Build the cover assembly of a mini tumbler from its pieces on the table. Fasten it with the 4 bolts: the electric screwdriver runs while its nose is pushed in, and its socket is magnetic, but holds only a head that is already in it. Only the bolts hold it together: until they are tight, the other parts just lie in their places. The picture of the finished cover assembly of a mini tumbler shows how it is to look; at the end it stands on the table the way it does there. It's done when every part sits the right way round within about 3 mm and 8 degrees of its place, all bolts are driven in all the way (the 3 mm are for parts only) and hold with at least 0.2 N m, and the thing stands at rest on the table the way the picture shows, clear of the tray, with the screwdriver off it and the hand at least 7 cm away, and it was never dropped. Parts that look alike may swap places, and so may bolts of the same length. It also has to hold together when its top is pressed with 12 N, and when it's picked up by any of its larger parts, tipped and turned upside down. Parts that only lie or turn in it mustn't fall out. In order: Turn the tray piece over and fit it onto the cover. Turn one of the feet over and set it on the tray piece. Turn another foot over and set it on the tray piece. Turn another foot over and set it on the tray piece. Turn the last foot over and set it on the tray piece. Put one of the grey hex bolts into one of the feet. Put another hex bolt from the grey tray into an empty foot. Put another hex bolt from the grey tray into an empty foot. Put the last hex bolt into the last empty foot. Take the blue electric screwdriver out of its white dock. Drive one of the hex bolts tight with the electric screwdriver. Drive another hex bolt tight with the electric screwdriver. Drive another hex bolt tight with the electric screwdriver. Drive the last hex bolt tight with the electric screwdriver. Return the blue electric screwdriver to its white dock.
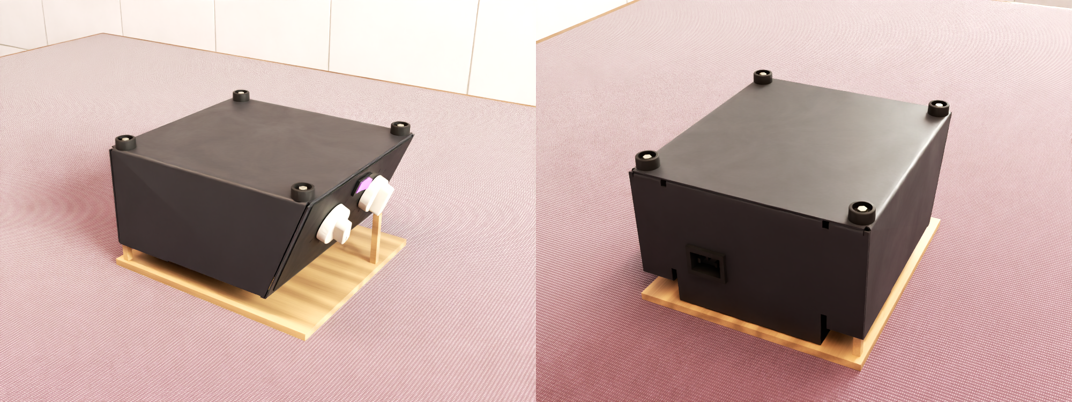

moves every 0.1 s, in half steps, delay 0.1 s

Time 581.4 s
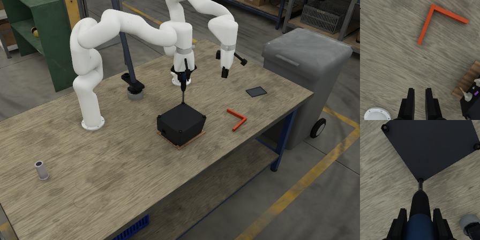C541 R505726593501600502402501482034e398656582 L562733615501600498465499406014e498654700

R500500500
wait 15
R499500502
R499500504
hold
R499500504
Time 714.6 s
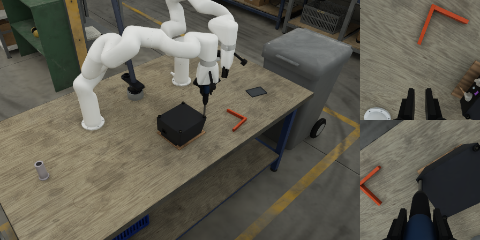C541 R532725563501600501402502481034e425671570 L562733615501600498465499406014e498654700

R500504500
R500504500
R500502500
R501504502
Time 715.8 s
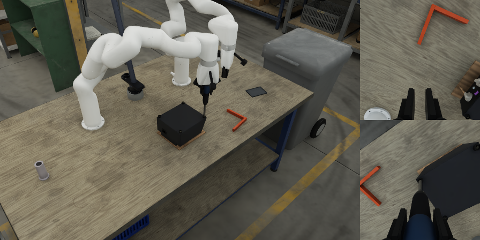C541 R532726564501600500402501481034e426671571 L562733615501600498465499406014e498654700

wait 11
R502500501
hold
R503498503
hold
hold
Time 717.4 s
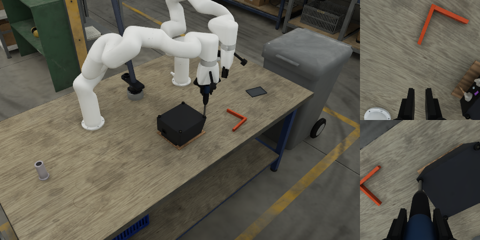C541 R532726565501600501402501481034e426672571 L562733615501600498465499406014e498654700

hold
hold
hold
hold
Re501498510
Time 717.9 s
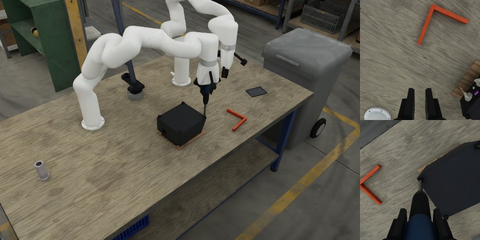C541 R532726565501600501402501481034e426672571 L562733615501600498465499406014e498654700

hold
hold
hold
hold
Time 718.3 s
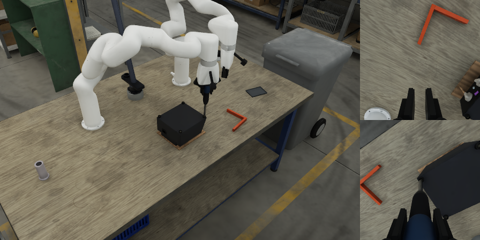C541 R532726565501600501402501481034e426671572 L562733615501600498465499406014e498654700

hold
hold
hold
hold
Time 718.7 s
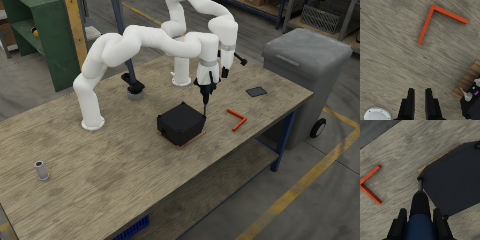C541 R532726564501600501402501481034e426671572 L562733615501600498465499406014e498654700

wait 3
R499498498
R499500496
hold
R499500496
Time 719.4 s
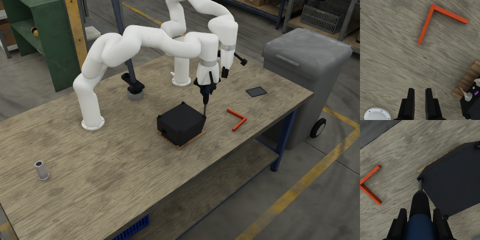C541 R532726564501600501402501481034e426671572 L562733615501600498465499406014e498654700

hold
hold
hold
hold
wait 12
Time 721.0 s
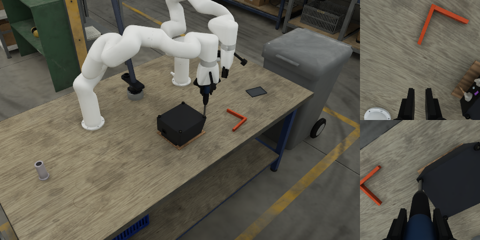C541 R532726564501600501402501481034e426671572 L562733615501600498465499406014e498654700

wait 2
R500502500
R498504501
R498508501
hold
R500510500
R500510500
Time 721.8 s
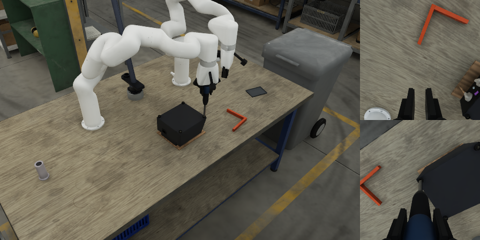C541 R532726564502600501402502481034e425671572 L562733615501600498465499406014e498654700

R500512500
hold
R500512500
hold
R500512500
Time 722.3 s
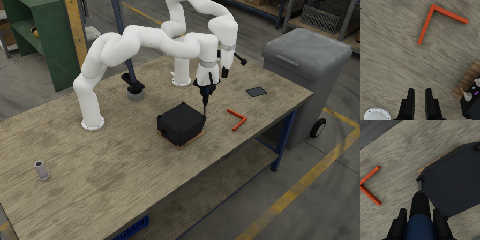C541 R532726564501600501402502481034e425671572 L562733615501600498465499406014e498654700

R500512500
hold
hold
R500514500
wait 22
R500514500
hold
hold
hold
hold
R500512500
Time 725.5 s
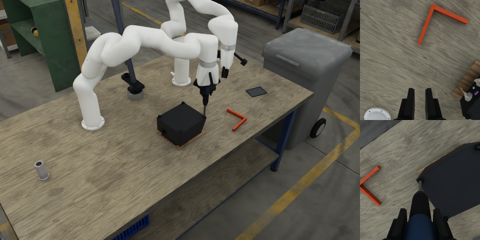C541 R532727564501600501402502481034e425671572 L562733615501600498465499406014e498654700

hold
hold
Re500496516
hold
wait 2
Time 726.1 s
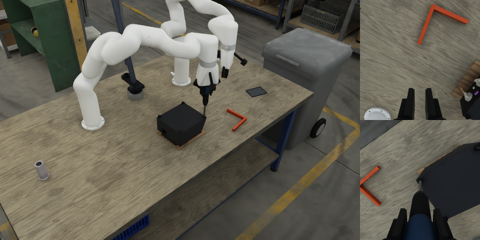C541 R532727564501600501402501481034e425671574 L562733615501600498465499406014e498654700

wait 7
R501510502
R501508502
R501504502
R501504502
R501504502
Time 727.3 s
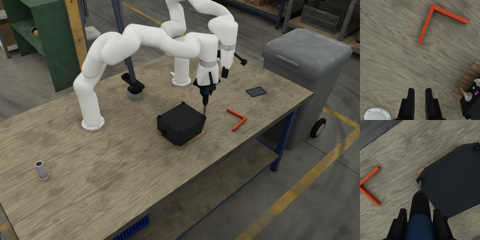C541 R532726564501600501402501481034e425671574 L562733615501600498465499406014e498654700

R501504502
R501502502
R501502504
hold
R502502506
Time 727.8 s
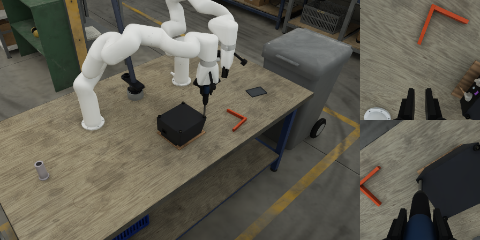C541 R532726564501600500402501481034e425671574 L562733615501600498465499406014e498654700

hold
R501500504
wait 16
R501502504
R501506504
R501508504
hold
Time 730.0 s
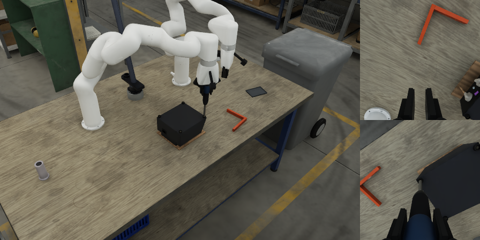C541 R532726564501600500402501481034e426671574 L562733615501600498465499406014e498654700

R501510504
hold
R501510504
R501510502
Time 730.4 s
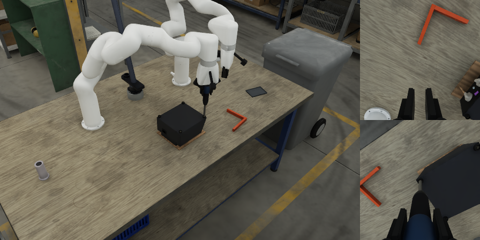C541 R532727564501600500402501481034e425671574 L562733615501600498465499406014e498654700

hold
R500508500
R500510500
hold
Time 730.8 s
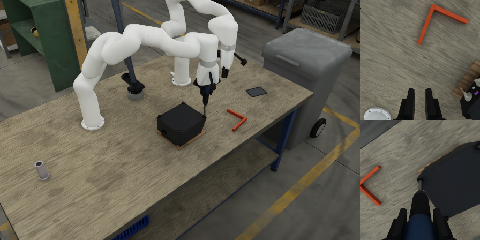C541 R532727565501600500402501481034e425671574 L562733615501600498465499406014e498654700

R500510500
R500510500
R501512502
hold
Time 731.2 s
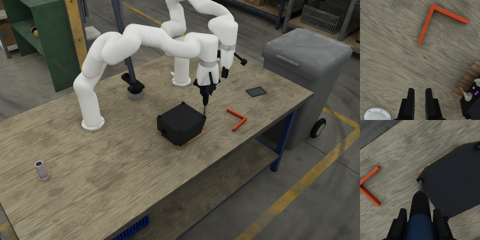C541 R532727564501600500402501481034e426671574 L562733615501600498465499406014e498654700

hold
hold
hold
hold
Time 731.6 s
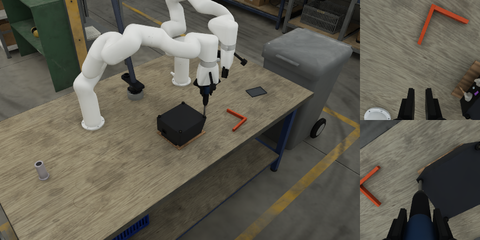C541 R532727565501600500402501481034e426671574 L562733615501600498465499406014e498654700

R500510500
hold
hold
R502512501
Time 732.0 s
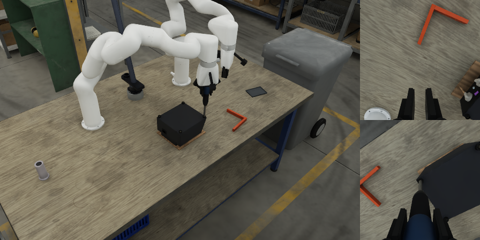C541 R532727564501600500402501481034e425671574 L562733615501600498465499406014e498654700

hold
hold
hold
hold
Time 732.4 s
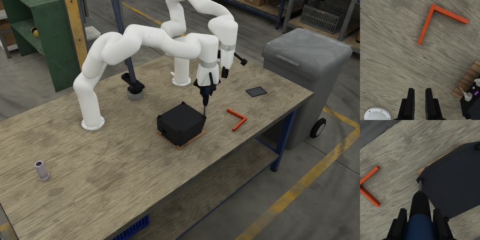C541 R532728565501600500402501481034e426671574 L562733615501600498465499406014e498654700

hold
R500510500
hold
R501510502
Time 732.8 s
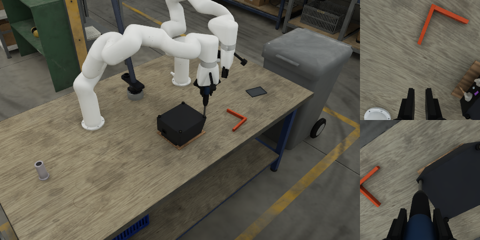C541 R532728564501600500402501481034e426671574 L562733615501600498465499406014e498654700

hold
hold
hold
R500512500
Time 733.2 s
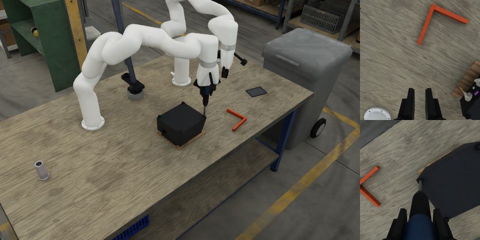C541 R532728565501600500402501481034e426671574 L562733615501600498465499406014e498654700

hold
hold
hold
hold
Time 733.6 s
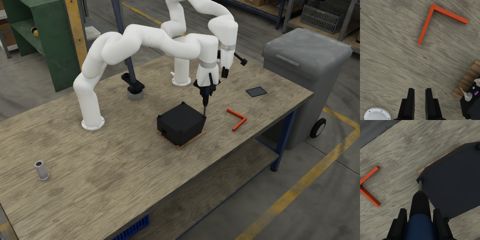C541 R532728564501600500402501481034e425671574 L562733615501600498465499406014e498654700

hold
hold
hold
hold
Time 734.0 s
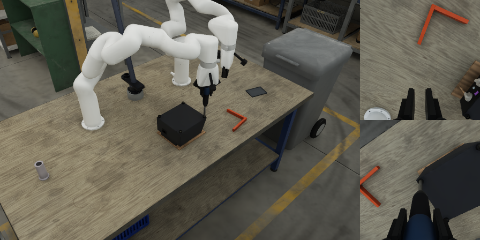C541 R532728564501600500402501481034e425671574 L562733615501600498465499406014e498654700

hold
R501510502
hold
R501512502
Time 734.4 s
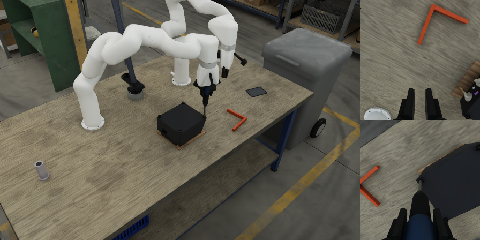C541 R532729565501600500402501481034e425671574 L562733615501600498465499406014e498654700

R501512502
hold
R501512502
hold
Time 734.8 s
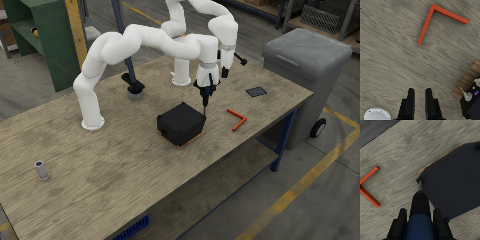C541 R532729565501600500402501481034e425671574 L562733615501600498465499406014e498654700

hold
R501512502
hold
hold
hold
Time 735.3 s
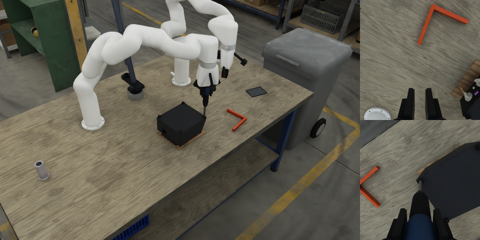C541 R532729565501600500402501481034e426671574 L562733615501600498465499406014e498654700

hold
hold
hold
hold
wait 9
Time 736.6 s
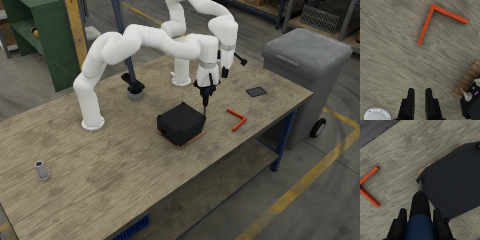C541 R532729565501600500402501481034e425671574 L562733615501600498465499406014e498654700

hold
hold
hold
hold
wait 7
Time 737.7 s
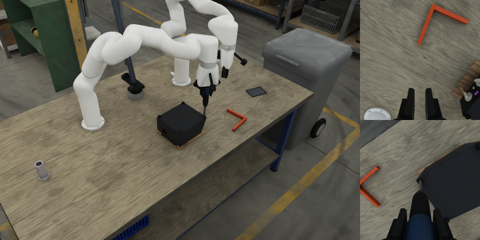C541 R532729565501600500402501481034e426671574 L562733615501600498465499406014e498654700

hold
hold
hold
hold
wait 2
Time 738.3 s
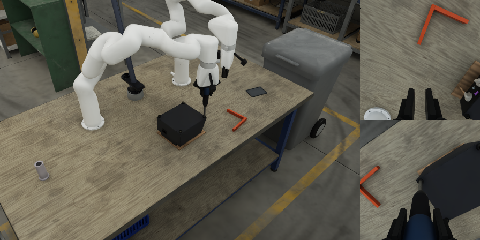C541 R532729565501600500402501481034e426671574 L562733615501600498465499406014e498654700

hold
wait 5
R500510500
R500504500
R500494500
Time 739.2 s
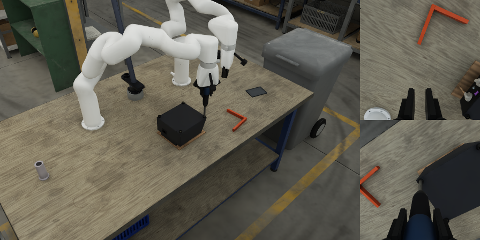C541 R532728565501600500402501481034e426671574 L562733615501600498465499406014e498654700

R498484501
R488472495502504499500
R472462489502508499500
R448464477500514500500
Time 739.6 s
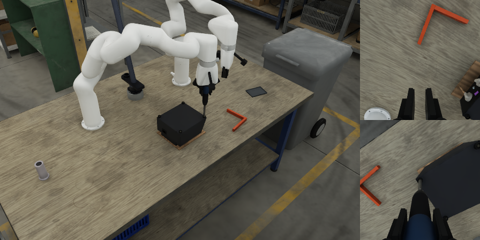C541 R529723563502600501401502484034e423669574 L562733615501600498465499406014e498654700

R425484469501518502500
R412496466501520502500
R403498464500522500500
R404500466500522500500
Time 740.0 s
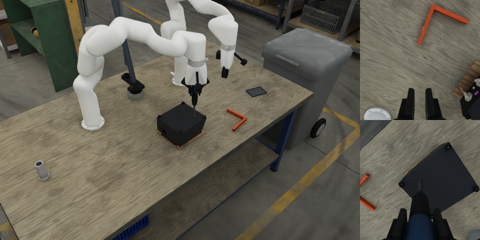C541 R513723557501600501400501497034e407660576 L562733615500600498465499406014e498654700

R399502463500522500500
R401502465500522500500
R401500463500524500500
R402504460501524502500
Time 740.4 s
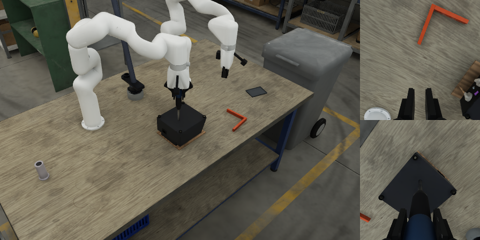C541 R490724548502600501401502516034e390654580 L562733615500600498465499406014e498654700

R403504462501522502500
R403502464500522500500
R403500464500522500500e427500522
R399500463500524500500
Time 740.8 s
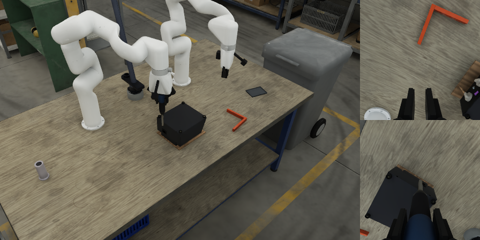C541 R473724541502600500404502529034e375654584 L562733615500600498465499406014e498654700

R399502465501522502500
R402500467501522502500
R403498464500524500500
R404498466500524500500
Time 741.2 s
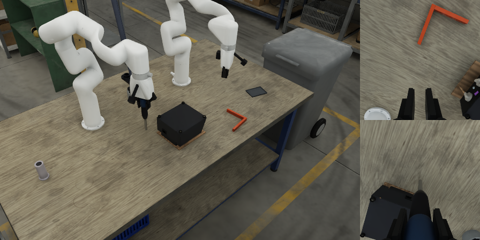C541 R453725533502600500410502544034e362656590 L562733615500600498465499406014e498654700

R403500464501522502500
R403502464499522502500
R401504463498524501500e461518531
R399506463500524500500
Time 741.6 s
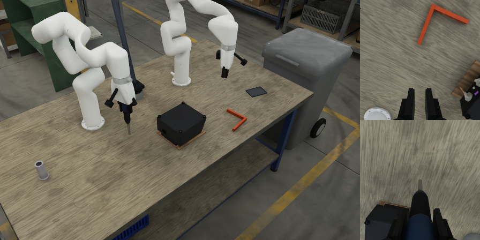C541 R431726524502600499420502560034e353659597 L562733615501600498465499406014e498654700

R399508463500522500500
R399508463501522502500
R401506463501522502500
R403506462500522500500e492510523
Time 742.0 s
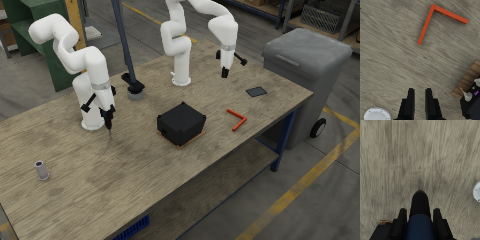C541 R413728517501600500429501570034e349663603 L562733615501600498465499406014e498654700

R402502460498524501500
R403502462500524500500
R406502466501522502500
R403502464500522500500e506500507
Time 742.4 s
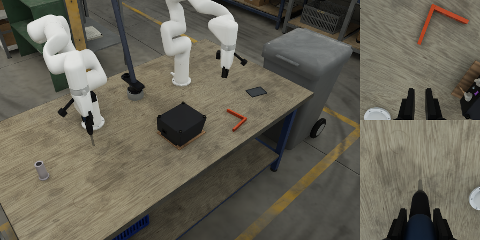C541 R393729508502600500442501581034e349664607 L562733615501600498465499406014e498654700

R408502465498522501500
R400504461500524500500
R405506464501522502500
R401502463500524500500
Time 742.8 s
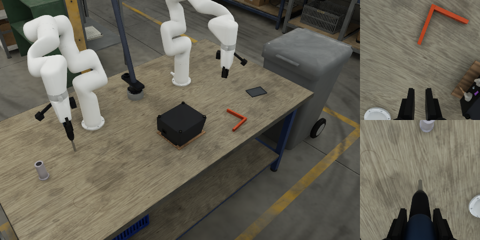C541 R371730500501600499457501590034e352662605 L562733615501600498465499406014e498654700

R397498464498524501500e513488478
R401500465498522501500
R407504463501522502500
R416506465501520502500
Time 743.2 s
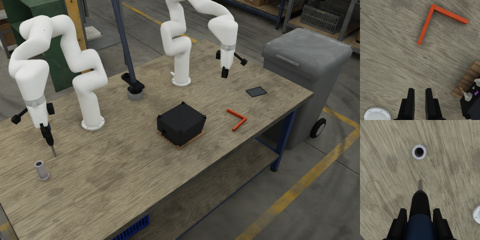C541 R354730493502600499470501596034e356659600 L562733615501600498465499406014e498654700

R425504467500518500500
R441502475498514501500
R465500485498508501500
R481498493499504502500
